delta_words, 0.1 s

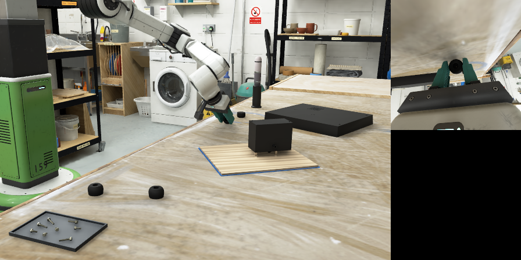R 117 349 1483, 42 73 54, -80 0 61, 33. Base. Camera 375, 0 26 97, 100 0 0

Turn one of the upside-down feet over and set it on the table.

R left 5 up 11 near 20 tipnear 5 cw 2 tipleft 4 close 5
